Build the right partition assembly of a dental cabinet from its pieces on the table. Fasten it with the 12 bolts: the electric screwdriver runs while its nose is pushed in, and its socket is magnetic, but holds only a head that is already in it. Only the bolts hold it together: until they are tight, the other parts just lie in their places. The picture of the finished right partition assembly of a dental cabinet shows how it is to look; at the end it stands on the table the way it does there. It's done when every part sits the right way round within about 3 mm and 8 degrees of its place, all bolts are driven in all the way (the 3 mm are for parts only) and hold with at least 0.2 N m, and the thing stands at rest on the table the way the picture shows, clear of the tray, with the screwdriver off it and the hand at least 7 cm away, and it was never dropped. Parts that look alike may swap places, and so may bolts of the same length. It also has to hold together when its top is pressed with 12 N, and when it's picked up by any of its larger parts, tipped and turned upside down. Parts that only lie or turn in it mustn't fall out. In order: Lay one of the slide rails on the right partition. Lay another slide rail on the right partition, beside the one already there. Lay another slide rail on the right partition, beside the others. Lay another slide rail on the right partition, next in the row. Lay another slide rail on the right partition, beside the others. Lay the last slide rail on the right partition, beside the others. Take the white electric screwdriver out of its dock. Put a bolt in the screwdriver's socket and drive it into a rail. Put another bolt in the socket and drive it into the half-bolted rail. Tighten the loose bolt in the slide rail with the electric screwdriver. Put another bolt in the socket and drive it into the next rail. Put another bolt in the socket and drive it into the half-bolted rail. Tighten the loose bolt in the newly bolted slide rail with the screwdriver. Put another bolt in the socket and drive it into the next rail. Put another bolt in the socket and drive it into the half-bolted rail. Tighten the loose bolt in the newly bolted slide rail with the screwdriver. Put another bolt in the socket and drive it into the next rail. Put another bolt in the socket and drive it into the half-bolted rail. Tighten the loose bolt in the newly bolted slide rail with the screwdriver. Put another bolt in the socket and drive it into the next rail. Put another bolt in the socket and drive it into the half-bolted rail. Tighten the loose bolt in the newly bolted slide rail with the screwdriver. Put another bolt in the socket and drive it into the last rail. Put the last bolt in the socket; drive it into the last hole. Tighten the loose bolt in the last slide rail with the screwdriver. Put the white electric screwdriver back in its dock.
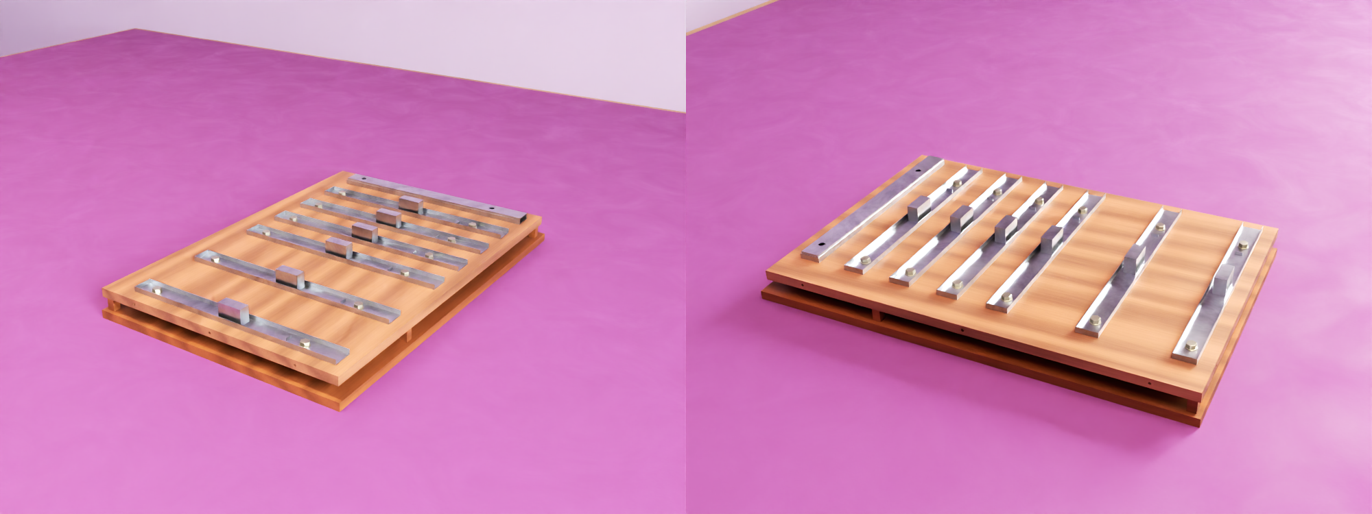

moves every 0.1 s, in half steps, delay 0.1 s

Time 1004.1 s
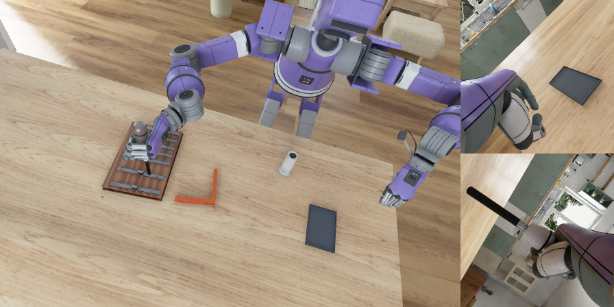C554 R453661361402506479521505402000t535564602i520538568m505537567r491534562e487670467 L647692355500600500557500582001t517465606i519441608m506456574r490460566e718646425

R500498500
Ri501508489
hold
B495500500
B483500500
B468500500
B454499500
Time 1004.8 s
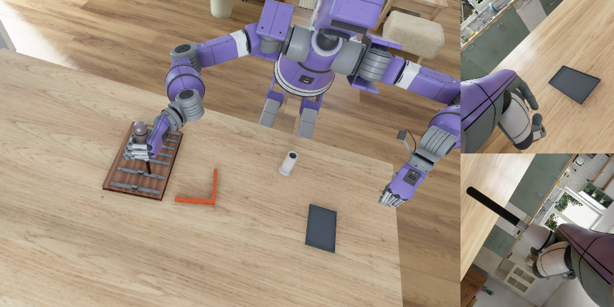C554 R454661365402506479521506402000t535564602i520538568m505537567r491534562e488670473 L648693359500600501557499582001t517465606i519441608m506456574r490460566e720646431

R503492509498500499500i502508489r499508492 B446499500
B443499500
B448500500
Rr499508493 B456500500
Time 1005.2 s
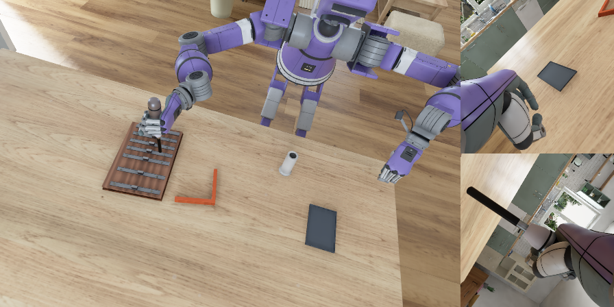C554 R460660388402505479521505402000t535564602i520538568m505537567r491534561e494670496 L654692382500600500557500582001t517465606i519441608m506456574r490460566e725646454

B471500500
B487500500
hold
R500504494i501508489
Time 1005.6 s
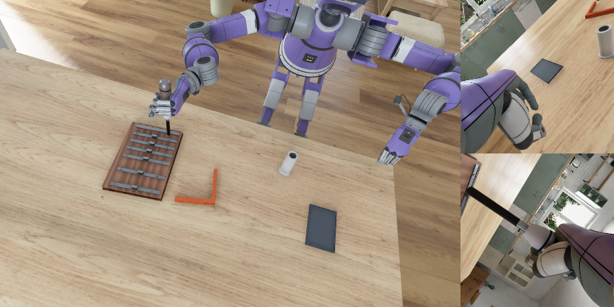C554 R463660399402505479521504402000t535564602i520538568m506537567r490534561e496670504 L657692393500600500557500582001t517465606i519441608m506456574r490460566e727646462

hold
hold
hold
hold
